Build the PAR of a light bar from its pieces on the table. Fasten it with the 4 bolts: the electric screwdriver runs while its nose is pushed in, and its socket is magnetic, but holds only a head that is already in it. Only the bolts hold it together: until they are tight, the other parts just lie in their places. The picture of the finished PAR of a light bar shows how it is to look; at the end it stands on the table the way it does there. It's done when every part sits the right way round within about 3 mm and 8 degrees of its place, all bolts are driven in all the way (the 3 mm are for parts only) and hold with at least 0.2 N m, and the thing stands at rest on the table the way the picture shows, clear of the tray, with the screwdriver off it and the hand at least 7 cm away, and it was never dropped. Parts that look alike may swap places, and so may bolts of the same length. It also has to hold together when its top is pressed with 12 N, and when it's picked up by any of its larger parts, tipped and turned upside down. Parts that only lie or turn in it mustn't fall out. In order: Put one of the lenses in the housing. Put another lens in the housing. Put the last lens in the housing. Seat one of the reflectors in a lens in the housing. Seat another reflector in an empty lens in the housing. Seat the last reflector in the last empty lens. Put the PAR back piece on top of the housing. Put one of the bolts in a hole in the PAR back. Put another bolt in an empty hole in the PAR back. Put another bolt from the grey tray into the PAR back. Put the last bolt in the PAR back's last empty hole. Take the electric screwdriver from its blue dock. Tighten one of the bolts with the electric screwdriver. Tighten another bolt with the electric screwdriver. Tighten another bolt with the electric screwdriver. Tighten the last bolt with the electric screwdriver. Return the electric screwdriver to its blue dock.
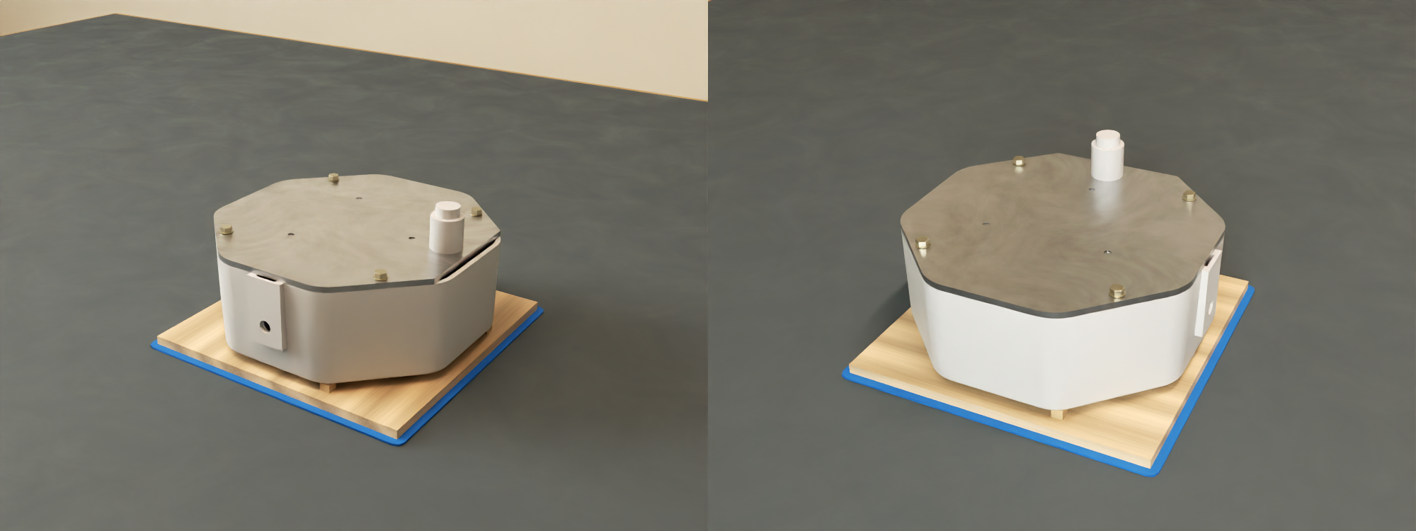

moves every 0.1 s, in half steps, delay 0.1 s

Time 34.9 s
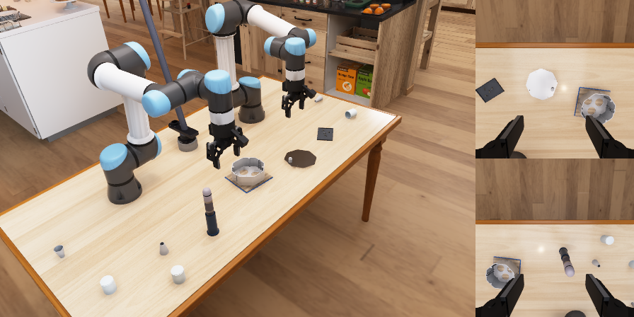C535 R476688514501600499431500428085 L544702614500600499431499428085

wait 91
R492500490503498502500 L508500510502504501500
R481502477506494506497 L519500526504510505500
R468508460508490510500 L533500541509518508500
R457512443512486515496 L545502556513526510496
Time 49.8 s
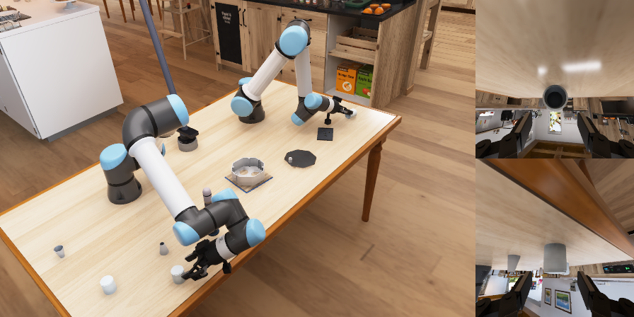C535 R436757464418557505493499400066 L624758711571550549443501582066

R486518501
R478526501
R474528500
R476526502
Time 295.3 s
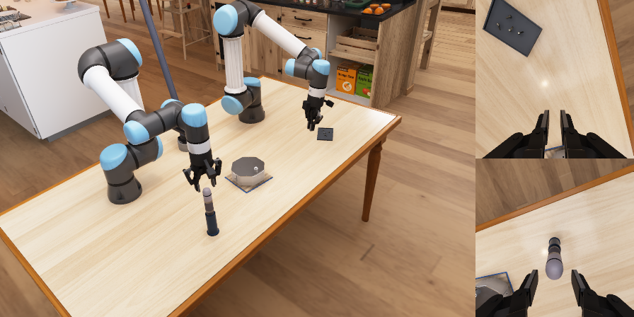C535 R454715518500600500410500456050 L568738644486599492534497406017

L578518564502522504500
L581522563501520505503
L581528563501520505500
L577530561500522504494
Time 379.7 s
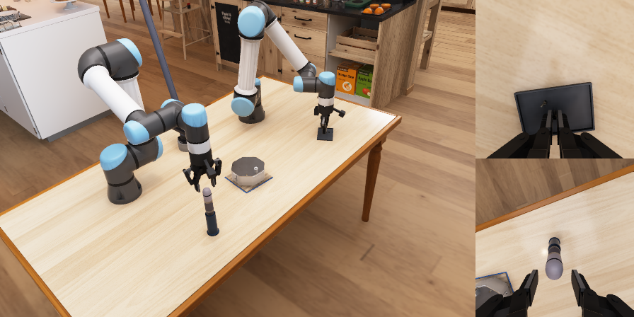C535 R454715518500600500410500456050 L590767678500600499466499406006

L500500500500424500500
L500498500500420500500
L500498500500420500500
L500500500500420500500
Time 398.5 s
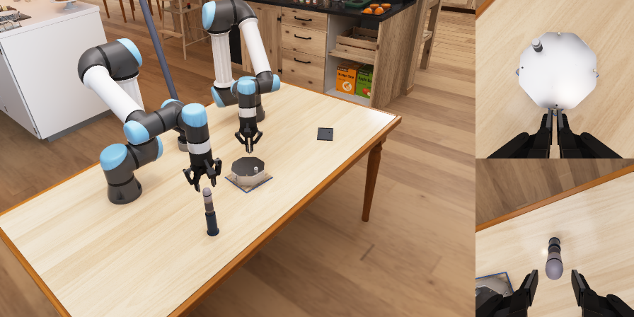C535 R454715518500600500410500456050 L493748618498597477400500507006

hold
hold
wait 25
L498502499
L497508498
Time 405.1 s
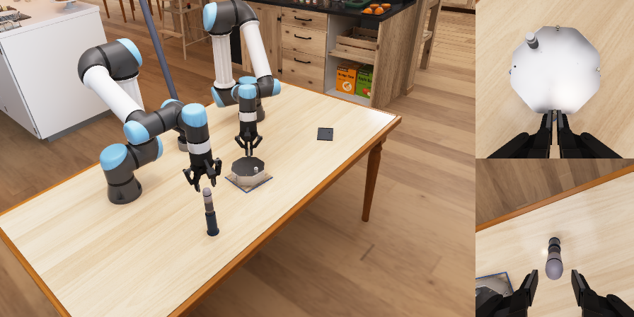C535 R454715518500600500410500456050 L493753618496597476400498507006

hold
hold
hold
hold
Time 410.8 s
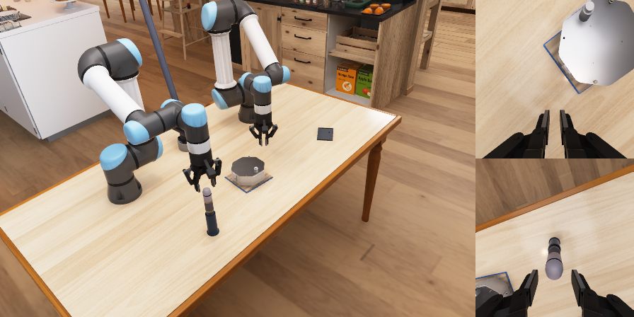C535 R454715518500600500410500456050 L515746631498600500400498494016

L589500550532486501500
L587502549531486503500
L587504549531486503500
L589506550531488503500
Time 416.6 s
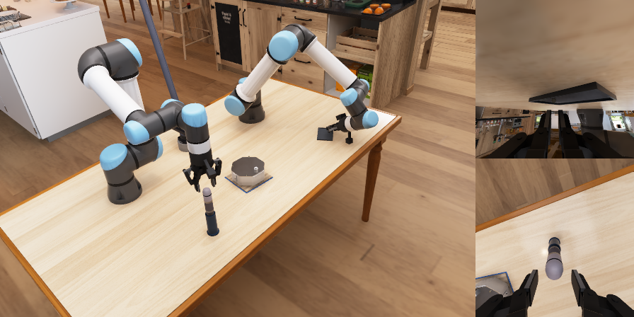C535 R454715518500600500410500456050 L596763679456554572415500447010

L503510499499506502500
L501514498499506502500
L500516500
L502514501
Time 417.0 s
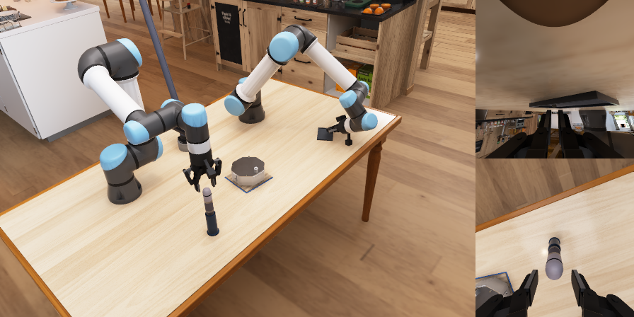C535 R454715518500600500410500456050 L597766679458554573413499450010

L499510502
L499506502
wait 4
L499504502500500500500
hold
hold
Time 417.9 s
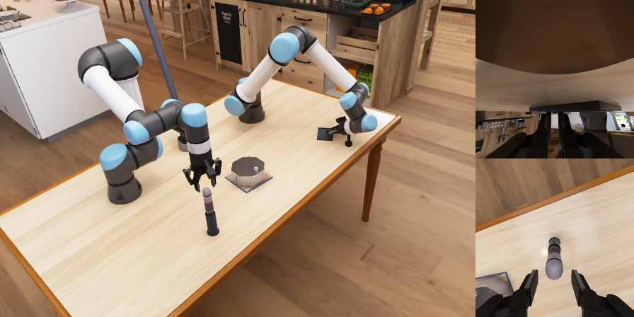C535 R454715518500600500410500456050 L597767679458554573413500450010

hold
hold
hold
hold
hold
hold
L499504502500500500495
L499504502500500500495
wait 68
L497498501
L496484500498502499500
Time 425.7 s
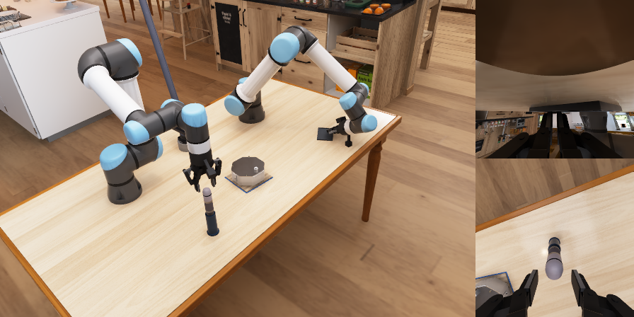C535 R454715518500600500410500456050 L597767679458553573413500450006

L491468492495508497500
L484456481489518495500
L473456472484526492500
L467462466482528491500
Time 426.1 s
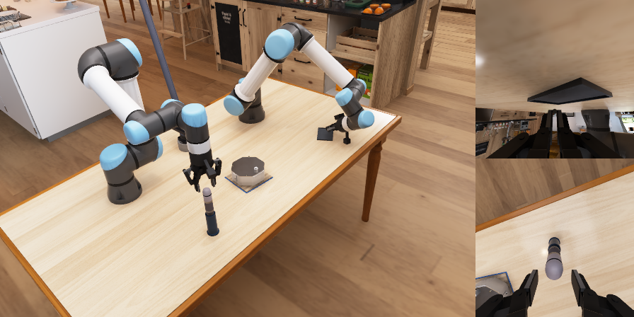C535 R454715518500600500410500456050 L594760676466559573409499459006

L464470464481530493500
L462476463480530495500
L458480461480528495500
L458484461480528497500
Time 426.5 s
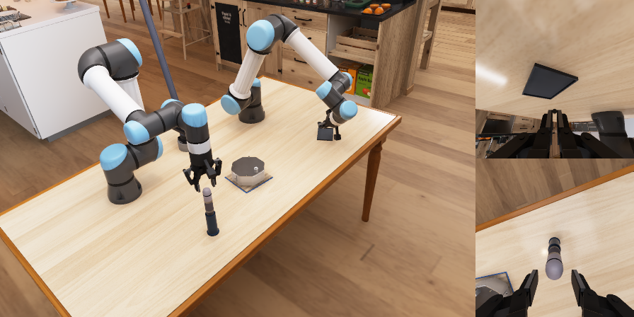C535 R454715518500600500410500456050 L587754669484569570403500478006

L457486459480530497500
L457488459479530499500
L455488458478528501500
L456488457480528502500
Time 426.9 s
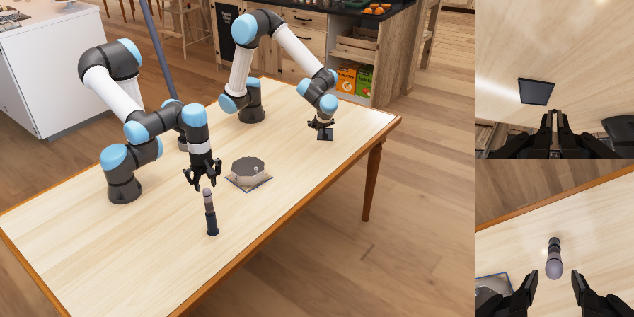C535 R454715518500600500410500456050 L576750659502580560400500503006

L455490454480530502500
L454492456479528504500
L453492457478528505500
L452494456480530506500
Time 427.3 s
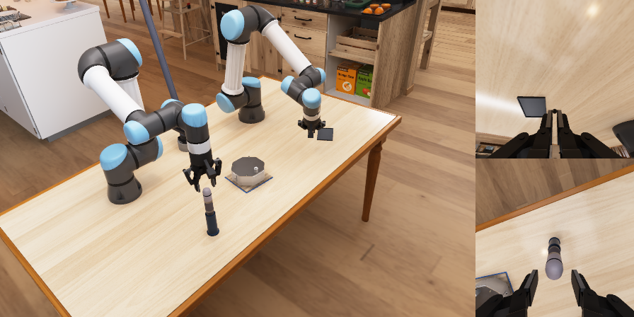C535 R454715518500600500410500456050 L567748650511587547402500522006

L452496459481530507500
L454496460480528509500
L454496460480528509500
L457494459482528510500
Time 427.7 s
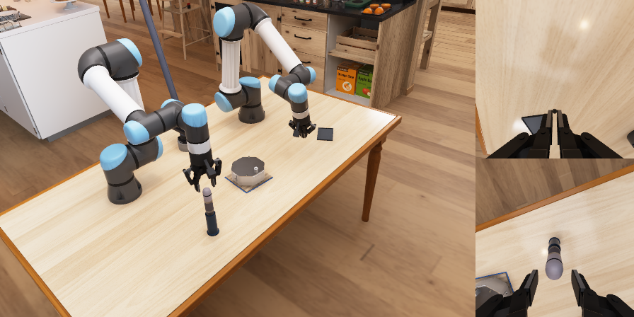C535 R454715518500600500410500456050 L557747640515594531410500544006

L455496458483528513500
L454496456483528513500
L454498456484528514500
L454500456483530516500
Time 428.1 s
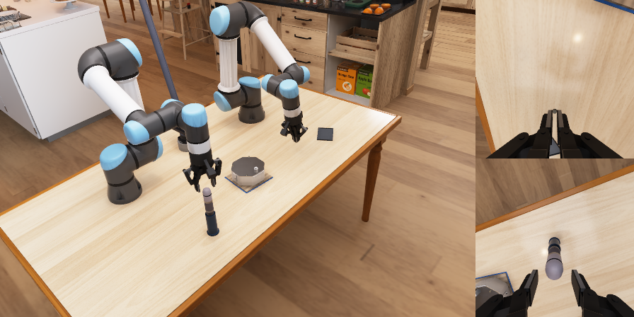C535 R454715518500600500410500456050 L547746631513598516422500563006

L453500455485530517500
L453500455487528518500
L454500456487528518500
L455500458487528518500
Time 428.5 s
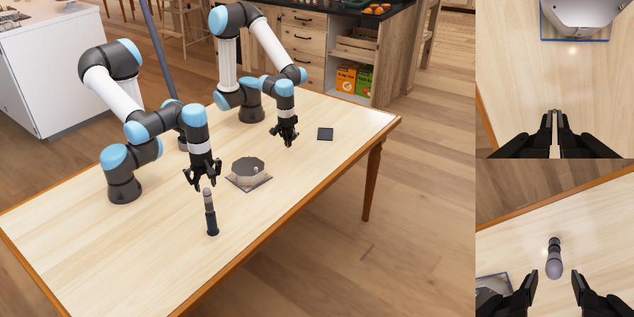C535 R454715518500600500410500456050 L535746620502600502440500580006

L452502459489528519500
L452502459491528518500
L455504458493528519500
L455504458492528521500
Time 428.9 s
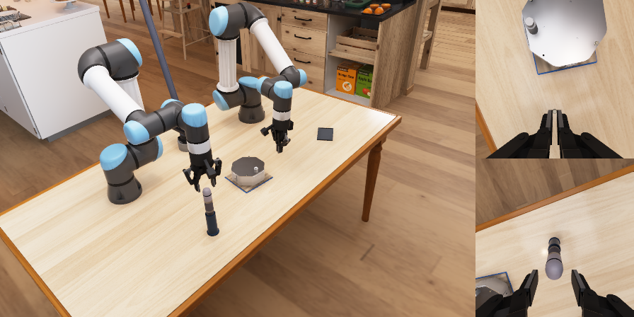C535 R454715518500600500410500456050 L526746611491599496457500590006

L454506460494528522500
L455510458494528522500
L457514462495526520500
L468512471498520515500
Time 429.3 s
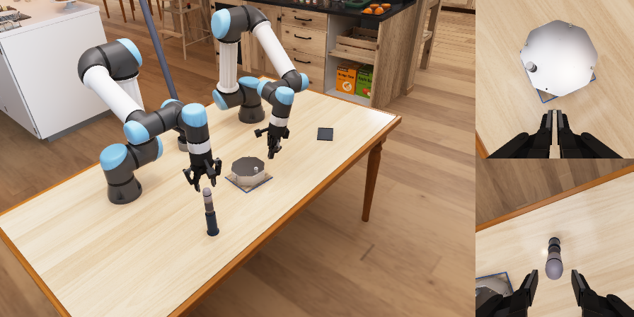C535 R454715518500600500410500456050 L514748601473596495481500598006

L479508480498514511500
hold
L498502499
hold
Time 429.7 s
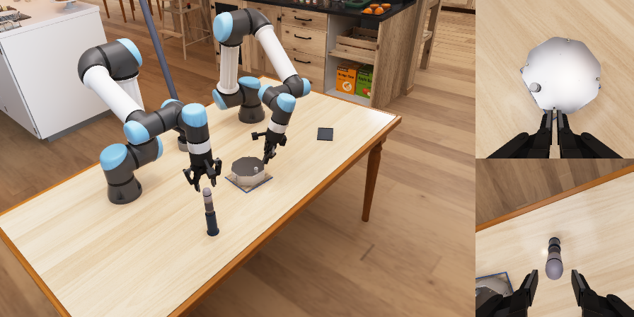C535 R454715518500600500410500456050 L510749598467594496489500599006

hold
L500500500
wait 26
L500502500499500502500
L498508499495500504500
L498512499495500504500
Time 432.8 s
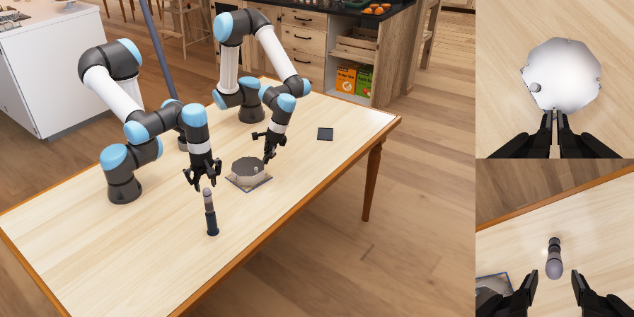C535 R454715518500600500410500456050 L510749598466594495489501599006

L500510500496500502500
L500506500
hold
hold
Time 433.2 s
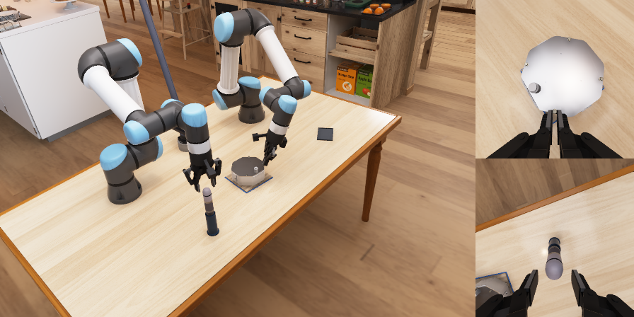C535 R454715518500600500410500456050 L510751598465593493489503599006

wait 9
L500500500498500499500
L501500498495500497500
hold
L500500500
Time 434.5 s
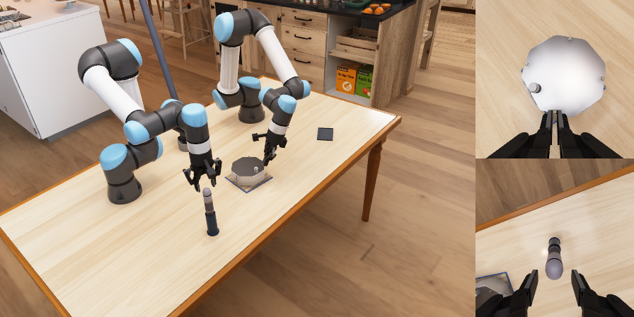C535 R454715518500600500410500456050 L510751597466594491489505599006

hold
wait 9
L499498502498500496500
hold
hold
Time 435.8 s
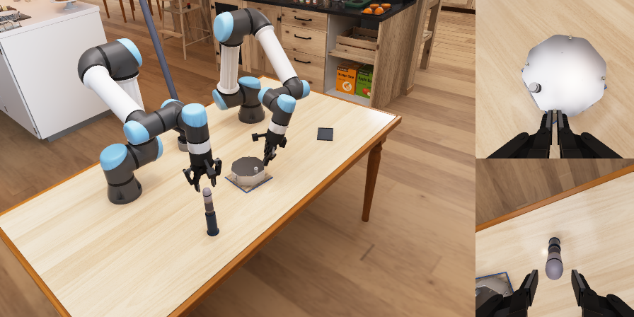C535 R454715518500600500410500456050 L510751598468594490489507599006

hold
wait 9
L500502500
L500506500
L500506500
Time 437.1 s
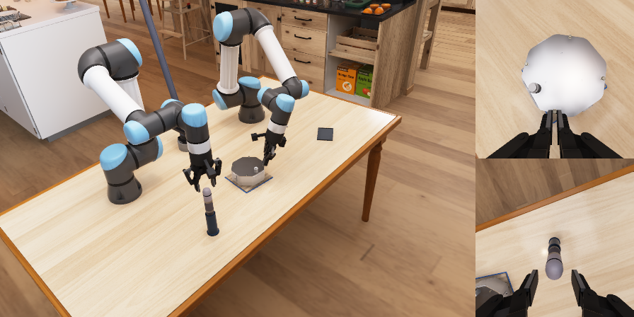C535 R454715518500600500410500456050 L510752598468594490489507599006

L500504500
L500504500
hold
hold
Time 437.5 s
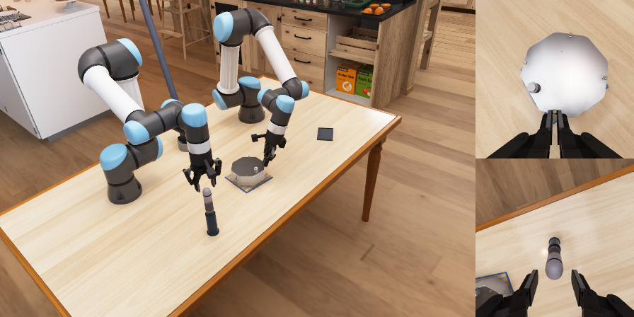C535 R454715518500600500410500456050 L510753598468594490489507599006

hold
hold
hold
hold
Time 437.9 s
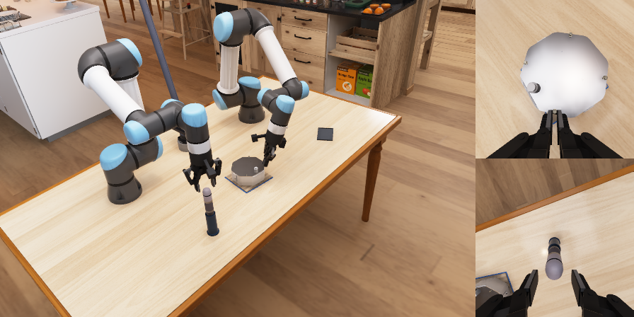C535 R454715518500600500410500456050 L510753598468594490489507599006

hold
hold
hold
hold
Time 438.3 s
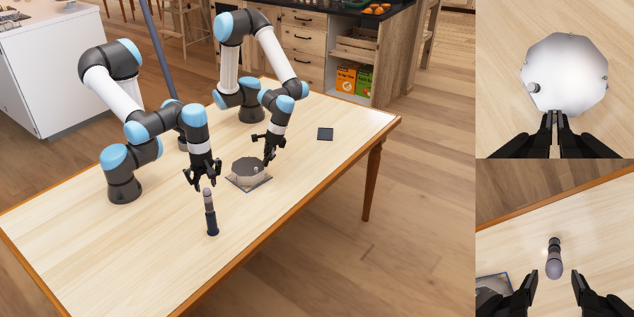C535 R454715518500600500410500456050 L510753598468594490489507599006

hold
hold
hold
hold
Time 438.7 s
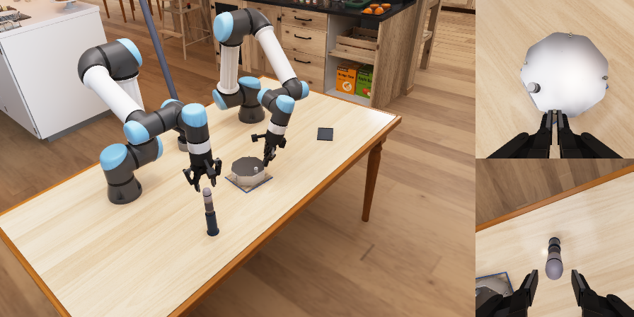C535 R454715518500600500410500456050 L510753598468594490489507599006

hold
hold
hold
hold
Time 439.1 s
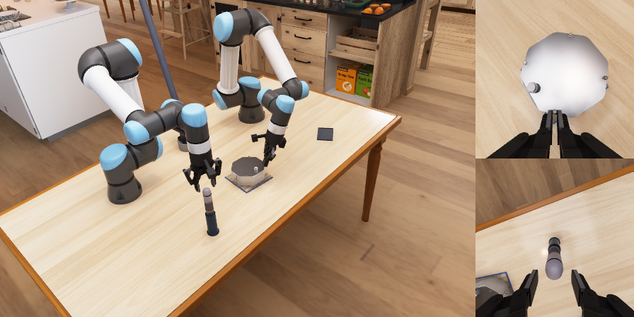C535 R454715518500600500410500456050 L510753598468594490489507599006

hold
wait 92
R500512500
R501526498500498500497
R503542499
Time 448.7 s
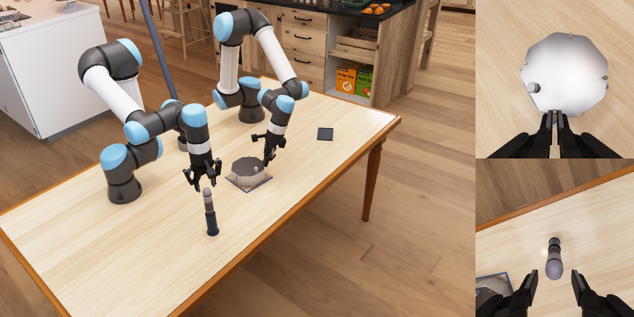C535 R454716518500600500410500456050 L510753598468594490489507599006

R502552501
R500550500498502499497
R500542500
R499524502
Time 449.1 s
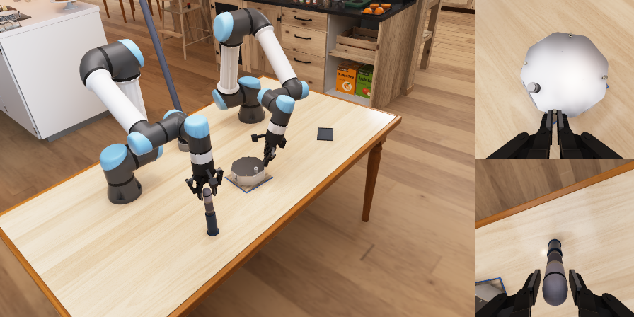C535 R455726518500600500410500456044 L510753598468594490489507599006

R499508502500498500460
R500500500500498500460
R500502500500500500490
R500502500500500500490
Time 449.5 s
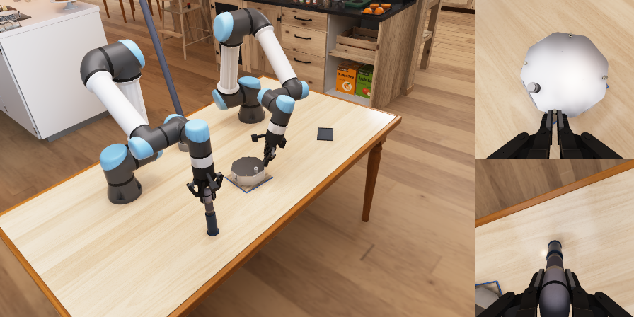C535 R455729518500600499411500455031 L510753598468594490489507599006

R500502500500500500490
hold
hold
hold
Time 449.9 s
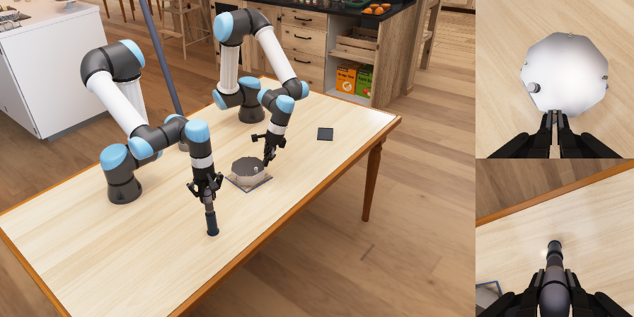C535 R455729518500600499411500455031 L510753598468594490489507599006

hold
hold
hold
hold
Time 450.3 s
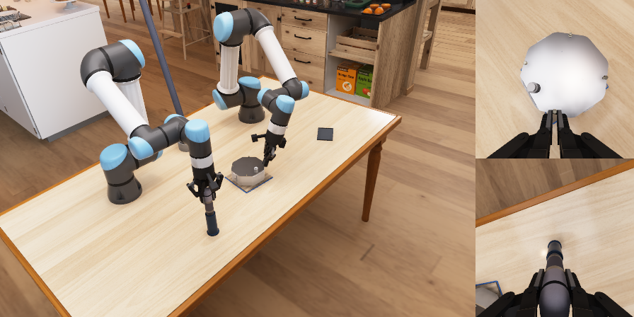C535 R455729518500600499411500455031 L510753598468594490489507599006

hold
hold
hold
hold
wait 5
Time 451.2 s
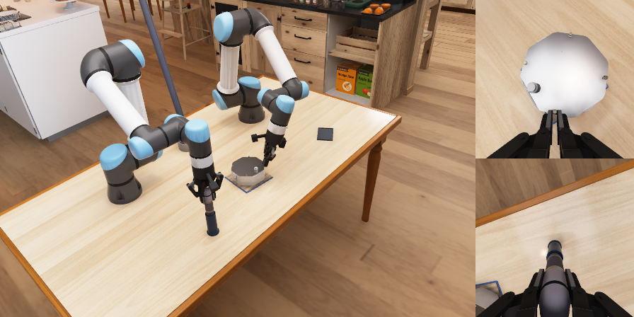C535 R455729518500600499411500455031 L510753598468594490489507599006

hold
hold
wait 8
R500498500 L500500500500500500507
R500484500
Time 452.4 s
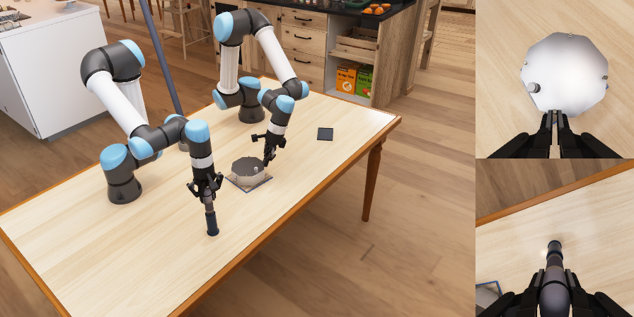C535 R455729518500600499411500455031 L510753598468594490489507599007

R501464498
R501438498 L500486500
R501422498 L501466503
R501412498 L507440504500498496500
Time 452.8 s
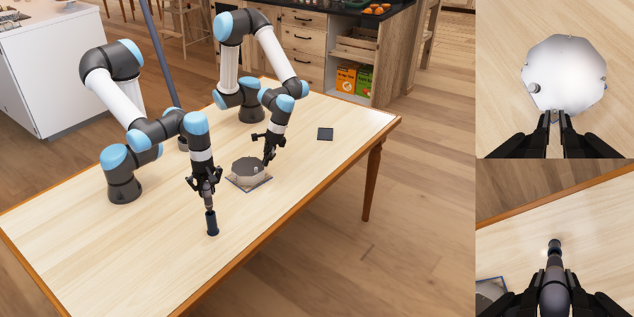C535 R455718518500600499411500455031 L510749598468594490489507599013

R502416501 L512424507502496492500
R517436522 L520412510505494489500
R536462548501500503500 L527408517505492489500
R551484566 L537408520505494489500
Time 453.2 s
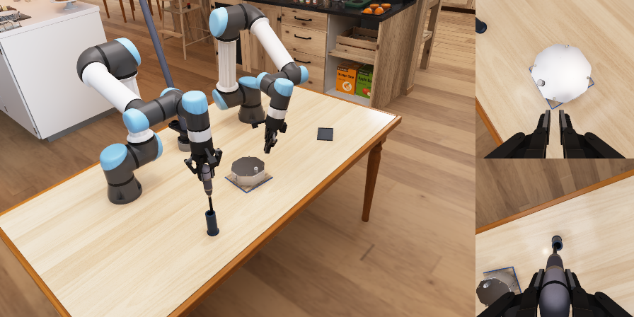C535 R458704523499600499411499455031 L514731600475596490485506599013

R557494575501500503500 L545410525505494489500
R557500579502500504500 L554418531506494490500
R558500582502500504500 L561424535507494488500
R558504582 L570436536507494488500
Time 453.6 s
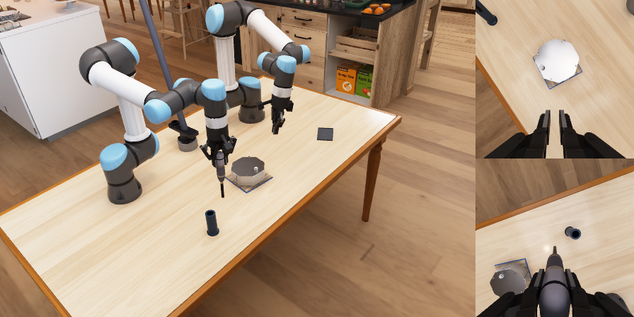C535 R469704538496600500411497455031 L524714606483598492481505598013

R557504579502500501500 L576446537506494487500
R557506579502500504500 L581458540506494487500
R557506579502500504500 L584466542507492488500
R557504579502500504500 L584476542506494490500
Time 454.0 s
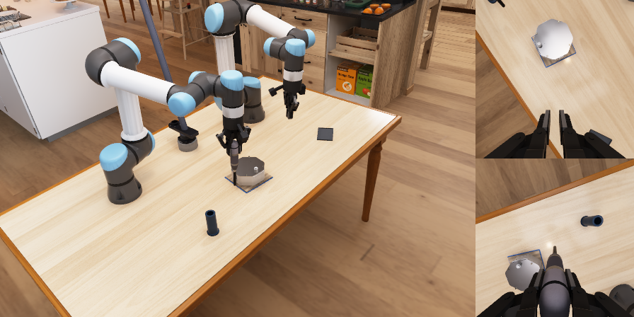C535 R482705556494600500411495455031 L541703615493600495476503597013

R556502577 L578484541506494490500
R556504577501500503500 L564492534505496491500
R561506577501500503500 L545498523504498493500
R559506576502500504500 L523500512503498495500
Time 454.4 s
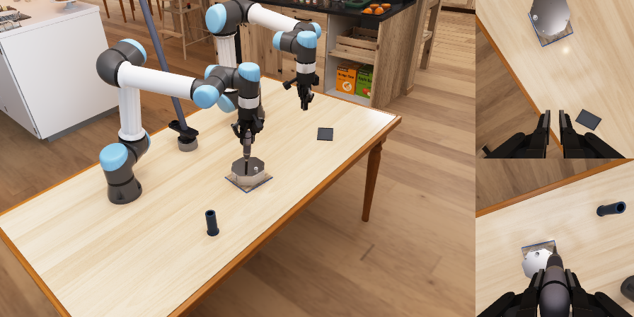C535 R494706574491600501411492455031 L556700623499600498473501596013

R559508576
R557514572503500502500 L502500501
R552520565502500504500
R541520551
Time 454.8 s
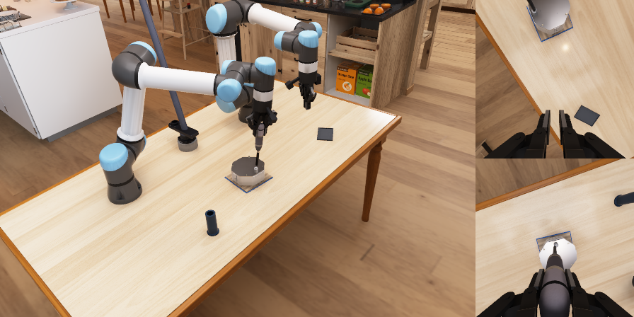C535 R508709592488599502411490455031 L558700624500600499472501596013

R529514537
R515508518
R504502505
hold
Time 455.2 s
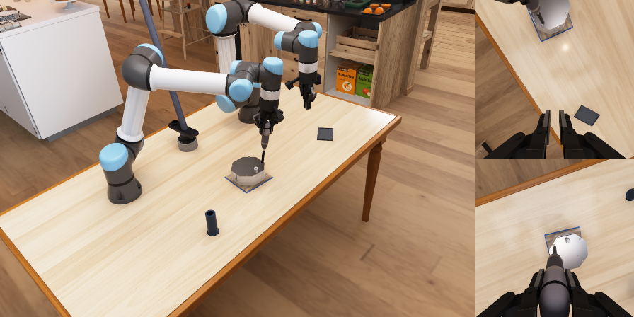C535 R512712597487599502411490455031 L558700624500600499472501596013

hold
hold
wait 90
R502502497
R507506493
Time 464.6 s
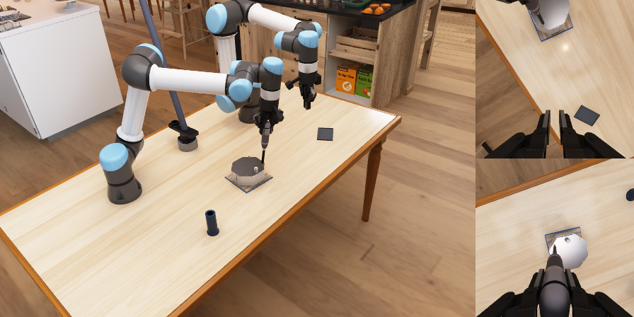C535 R512711597488599502411490455031 L558700624500600499472501596013

R506510494
R501508498
R500506500
R500506500
